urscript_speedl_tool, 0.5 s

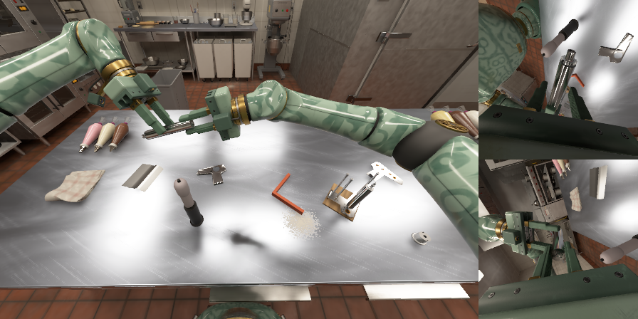R -127 226 335, -96 27 -2, 27 96 -9, 24. L -186 233 337, 56 75 -34, 8 35 93, 42. Base. Head 0 46. Camera 569, 0 72 69, 100 0 0

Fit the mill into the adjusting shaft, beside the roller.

speedl(in_tool([0.000, 0.000, 0.000, 0.00, 0.00, 0.00]), a=5) # right
rq_move(254) # right
speedl(in_tool([0.003, 0.001, -0.102, -0.02, 0.00, -0.01]), a=5) # left
rq_move(158) # left
set_base([0.000, 0.000, 0.000])
set_head([0.00, 0.00])
